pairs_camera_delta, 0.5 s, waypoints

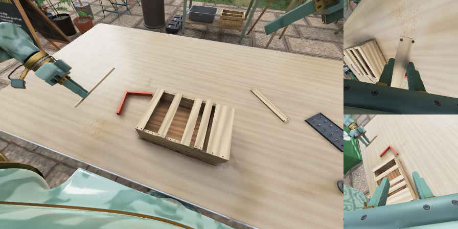R 237 -209 296, -71 17 69, 53 -52 67, 50. L -320 -76 456, 57 59 58, -46 -35 81, 27. Base. Head 18 57. Camera 459, 0 -55 -84

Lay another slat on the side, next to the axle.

R: position x=-117 y=+0 z=-10 rotation rx=+23.6 ry=-20.3 rz=+2.0 grip=+2 | L: position x=+109 y=-31 z=-34 rotation rx=+12.6 ry=+31.8 rz=+0.7 grip=-10 | base forward=+0 left=+0 turn_left=+0.0
